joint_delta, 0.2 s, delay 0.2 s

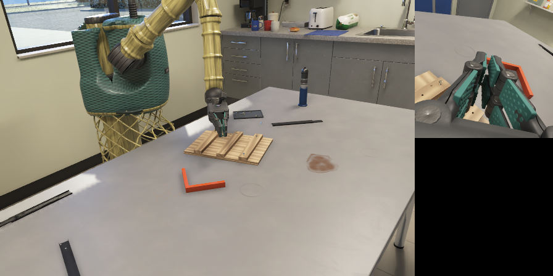R joints 131 2 -21 126 -123 -60 2, 613 -601 880, 30 -92 -24, -95 -31 0, 6. Torso joints 527. Base. Camera 831 -1718 1374, -22 88 -42, 98 21 -6

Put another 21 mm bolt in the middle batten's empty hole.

R468510508497493479526494 B500500500
